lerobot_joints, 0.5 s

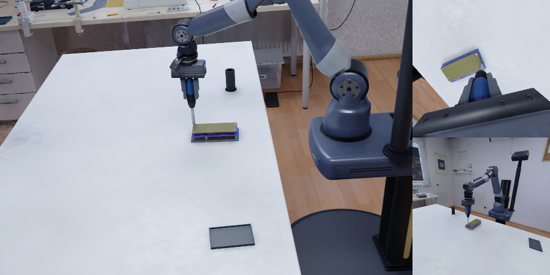R joints 14 40 71 0 69 -94, 562 -121 156, 0 0 -100, 99 -16 0, 28. Torso joints 430. Base. Camera 447 1427 900, 4 -86 -51, -100 0 -8
{"j1.pos": 13.7, "j2.pos": 39.7, "j3.pos": 70.7, "j4.pos": 0.0, "j5.pos": 69.2, "j6.pos": -94.5, "grip.pos": 26, "t1.pos": 430.1, "forward.pos": 0.0, "left.pos": 0.0, "turn_left.pos": 0.0}

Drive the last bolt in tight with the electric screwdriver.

{"j1.pos": 13.5, "j2.pos": 40.1, "j3.pos": 70.9, "j4.pos": -0.3, "j5.pos": 69.0, "j6.pos": -94.3, "grip.pos": 0, "t1.pos": 429.8, "forward.pos": 0.0, "left.pos": -0.1, "turn_left.pos": 0.0}
